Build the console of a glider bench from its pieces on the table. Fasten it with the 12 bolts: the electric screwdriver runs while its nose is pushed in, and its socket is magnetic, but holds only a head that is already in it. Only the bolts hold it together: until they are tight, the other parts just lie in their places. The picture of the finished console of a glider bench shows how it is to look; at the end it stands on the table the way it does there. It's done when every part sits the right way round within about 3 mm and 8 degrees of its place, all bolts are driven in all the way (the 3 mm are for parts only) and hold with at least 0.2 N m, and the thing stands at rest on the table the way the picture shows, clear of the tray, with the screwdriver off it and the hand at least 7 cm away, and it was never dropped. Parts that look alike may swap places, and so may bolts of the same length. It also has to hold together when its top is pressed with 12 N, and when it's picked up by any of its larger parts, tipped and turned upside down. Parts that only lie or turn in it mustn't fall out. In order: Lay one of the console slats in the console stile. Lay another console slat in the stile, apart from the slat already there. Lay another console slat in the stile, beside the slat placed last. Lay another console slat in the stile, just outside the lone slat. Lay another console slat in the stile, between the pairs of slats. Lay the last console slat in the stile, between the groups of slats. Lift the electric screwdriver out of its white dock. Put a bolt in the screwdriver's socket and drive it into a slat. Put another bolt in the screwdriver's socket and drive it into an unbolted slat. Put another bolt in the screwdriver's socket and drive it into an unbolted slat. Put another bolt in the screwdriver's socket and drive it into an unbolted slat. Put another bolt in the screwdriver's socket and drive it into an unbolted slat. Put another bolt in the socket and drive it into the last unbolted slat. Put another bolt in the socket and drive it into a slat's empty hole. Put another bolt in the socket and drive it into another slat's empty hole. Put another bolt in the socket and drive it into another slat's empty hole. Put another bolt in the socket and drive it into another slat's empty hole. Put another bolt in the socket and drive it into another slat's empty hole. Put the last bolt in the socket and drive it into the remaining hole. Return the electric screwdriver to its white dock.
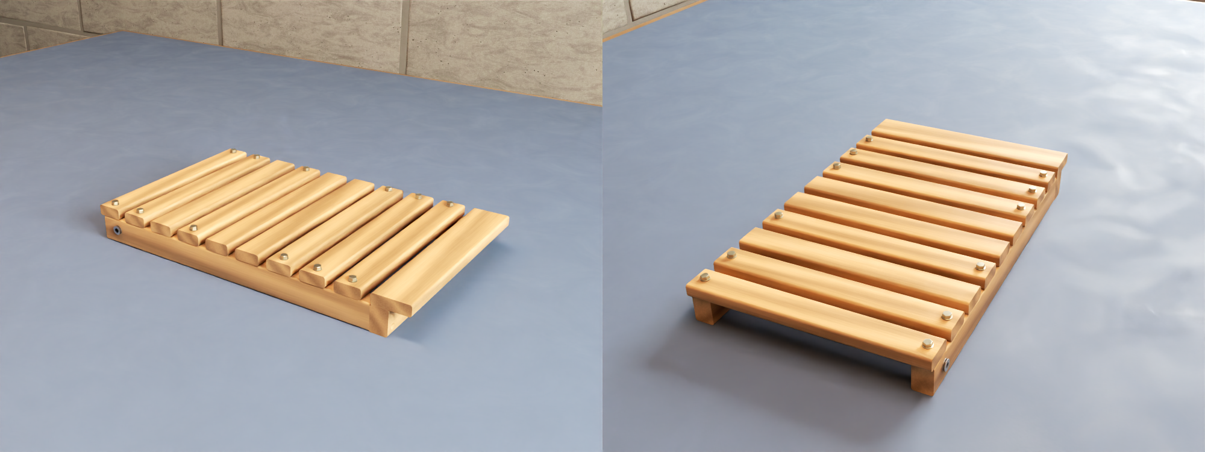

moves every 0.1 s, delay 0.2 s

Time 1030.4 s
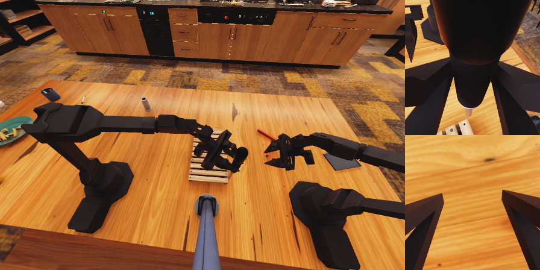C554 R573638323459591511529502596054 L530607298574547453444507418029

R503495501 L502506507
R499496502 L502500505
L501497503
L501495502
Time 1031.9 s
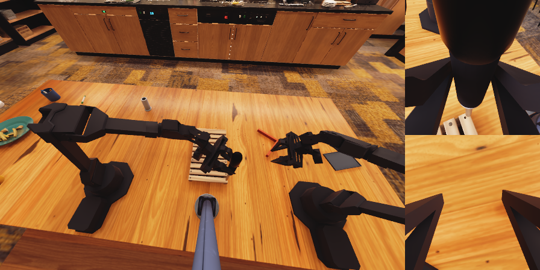C554 R578636324458590511532504595054 L529616300575547453444506417029

hold
hold
hold
hold
hold
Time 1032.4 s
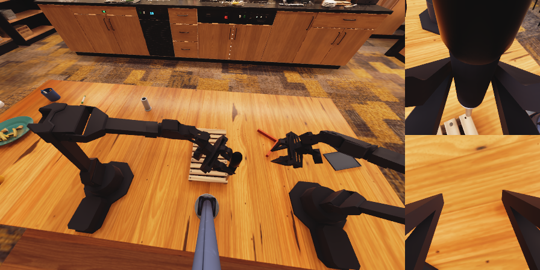C554 R578636324458590511532504595054 L529616300575546453444506417029

hold
hold
hold
hold
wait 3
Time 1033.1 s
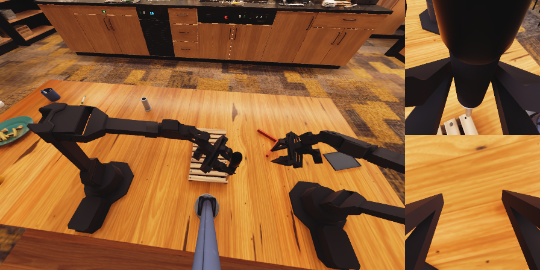C554 R578636324458590511532504595054 L529616300575546453444506417029

hold
hold
hold
hold
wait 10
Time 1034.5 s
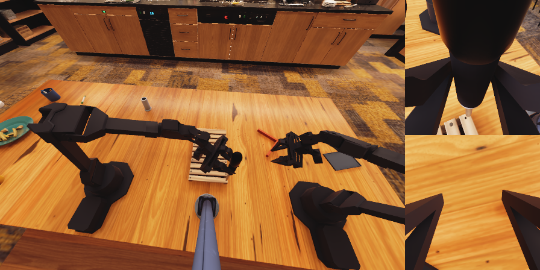C554 R578636324458590511532504595054 L529616300575546453444506417029

hold
hold
hold
hold
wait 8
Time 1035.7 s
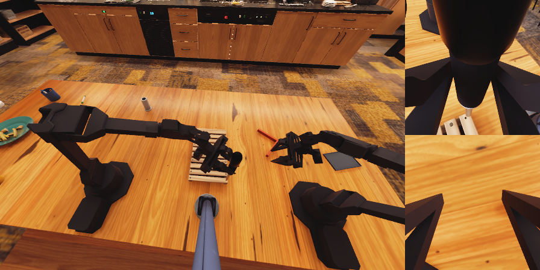C554 R578636324458590511532504595054 L529616300575546453444506417029

hold
hold
hold
hold
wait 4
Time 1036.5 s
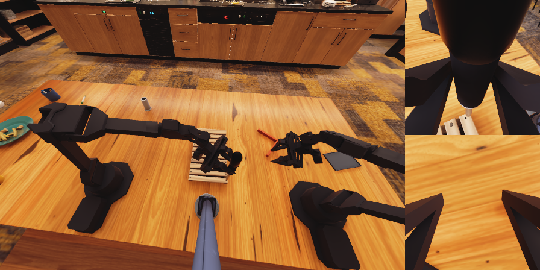C554 R578636324458590511532504595054 L529616300575546453444506417029

hold
hold
hold
hold
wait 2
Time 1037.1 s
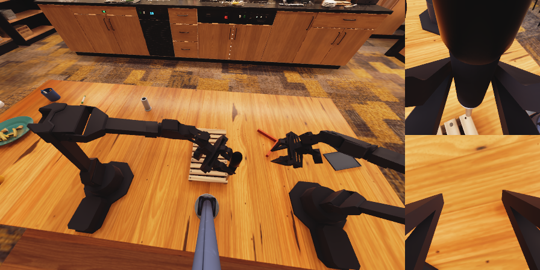C554 R578636324458590511532504595054 L529616300575546453444506417029

hold
hold
hold
hold
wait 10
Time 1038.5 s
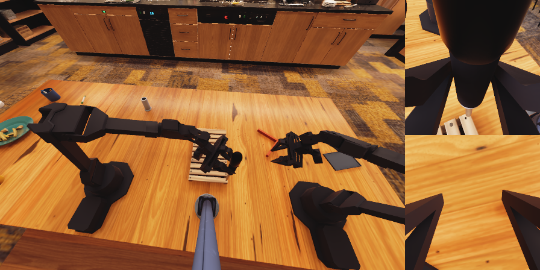C554 R578636324458590511532504595054 L529615300575546453444506417029

hold
hold
hold
hold
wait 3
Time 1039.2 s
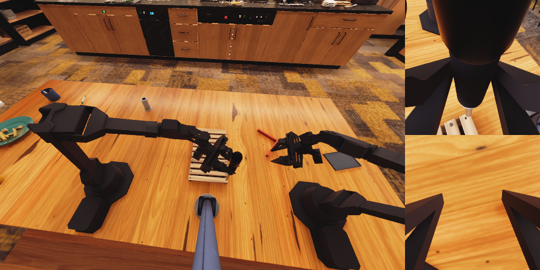C554 R578636324458590511532504595054 L529615300575546453444506417029

hold
hold
hold
hold
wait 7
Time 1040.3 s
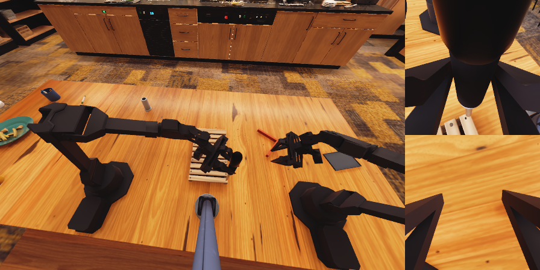C554 R578636324458590511532504595054 L529615300575546453444506417029

hold
hold
hold
hold
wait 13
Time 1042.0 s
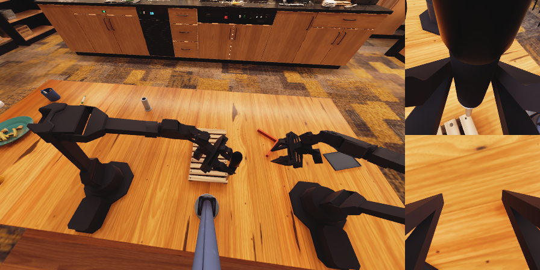C554 R578636324458590511532504595054 L529615300575546453444506417029

hold
hold
hold
hold
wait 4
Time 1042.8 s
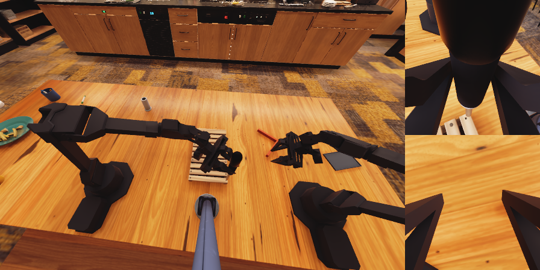C554 R578636324458590511532504595054 L529615300575546453444506417029

hold
hold
hold
hold
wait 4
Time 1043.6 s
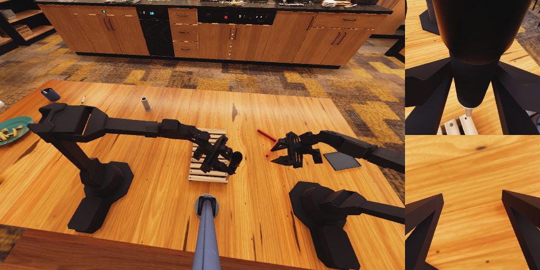C554 R578636324458590511532504595054 L529615300575546453444506417029

hold
hold
hold
hold
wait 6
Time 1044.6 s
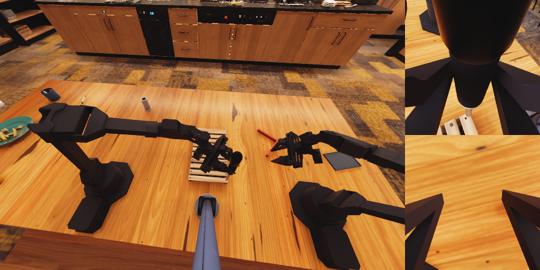C554 R578636324458590511532504595054 L529615300575546453444506417029

hold
hold
hold
hold
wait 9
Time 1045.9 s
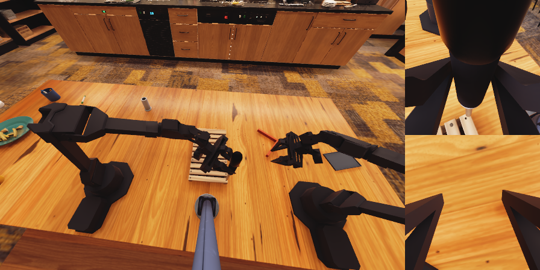C554 R578636324458590511532504595054 L529615300575546453444506417029

hold
hold
hold
hold
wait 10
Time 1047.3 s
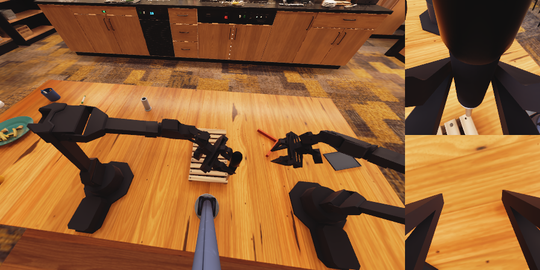C554 R578636324458590511532504595054 L529615300575546453444506417029

hold
hold
hold
hold
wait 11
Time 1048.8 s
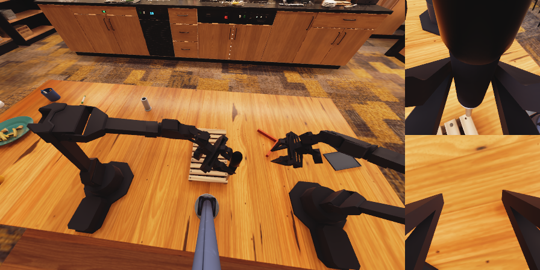C554 R578636324458590511532504595054 L529615300575546453444506417029

hold
hold
hold
hold
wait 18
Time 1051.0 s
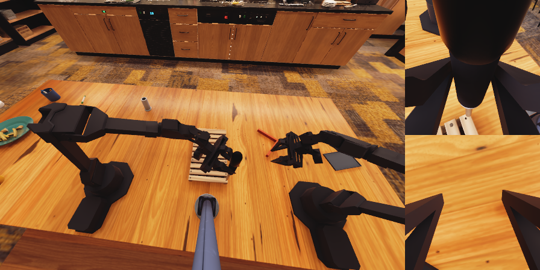C554 R578636324458590511532504595054 L529615300575546453444506417029

hold
hold
hold
hold
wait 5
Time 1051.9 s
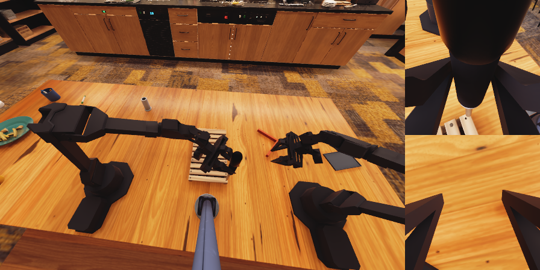C554 R578636324458590511532504595054 L529615300575546453444506417029

hold
hold
hold
hold
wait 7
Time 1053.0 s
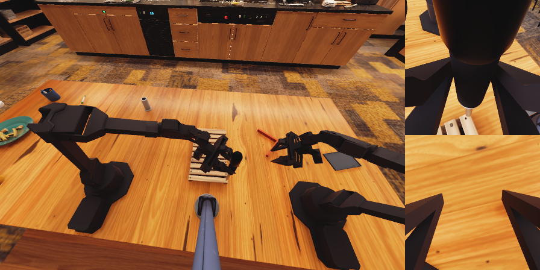C554 R578636324458590511532504595054 L529615300575546453444506417029

hold
hold
hold
hold
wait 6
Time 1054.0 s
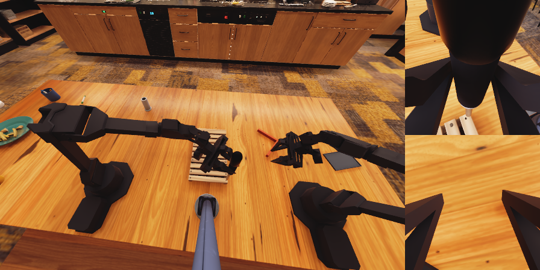C554 R578636324458590511532504595054 L529615300575546453444506417029

hold
hold
hold
hold
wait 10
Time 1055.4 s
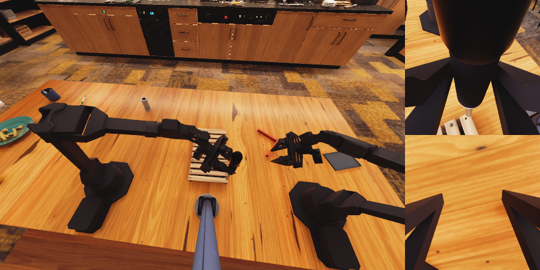C554 R578636324458590511532504595054 L529615300575546453444506417029

hold
hold
hold
hold
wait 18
